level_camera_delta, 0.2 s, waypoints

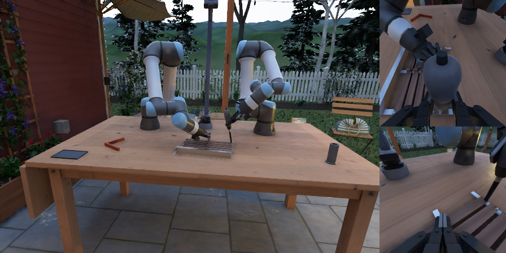R 114 424 1230, 60 52 61, 72 -1 -69, 0. L 237 329 1207, -67 73 16, 24 0 97, 29. Camera 470, 0 28 96, 100 -1 0

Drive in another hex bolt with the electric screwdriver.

R499504501500501501501 L501501500500500500471
